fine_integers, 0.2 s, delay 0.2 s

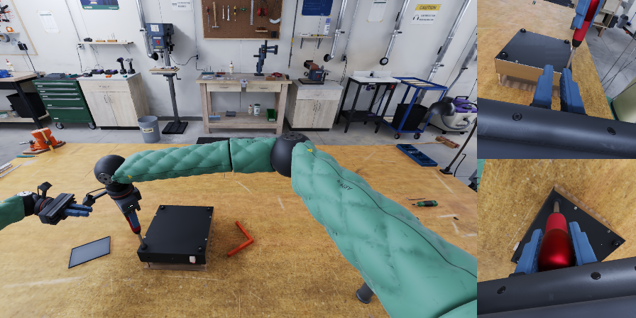R 624 367 1029, 0 0 -100, 71 71 0, 35. L 679 567 1008, 0 -99 -17, -100 0 0, 11. Camera 153 11 1582, 84 0 -54, 1 -100 1
62389,36673,102921,12010,29026,-69,3455,67945,56705,100759,13344,-13342,11208,1146

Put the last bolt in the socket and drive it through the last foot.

62347,36711,104361,12022,29043,-49,2465,67998,56740,100704,13332,-13349,11224,1146
